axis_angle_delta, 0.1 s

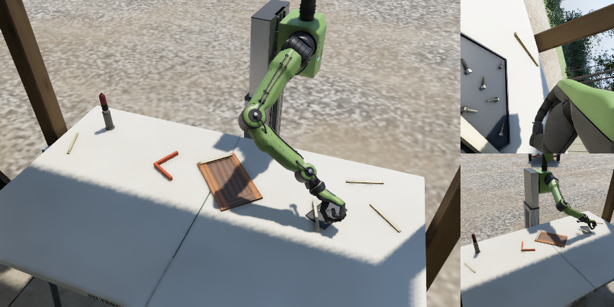R 408 -557 44, 29 -52 -80, 93 36 10, 0, tips 17 39 106, 19 52 108, 6 44 69, -10 41 61. Base. Camera 486 -1569 1197, -35 68 -65, 89 45 -1

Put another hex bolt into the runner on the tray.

position: -0.5 -0.7 -0.1; rotation: -0.55 0.12 0.82 9.1; thumb: 0.0 0.2 -0.1; index: 0.0 -0.2 -0.1; middle: 0.0 0.0 0.0; ring: 0.0 0.0 0.1
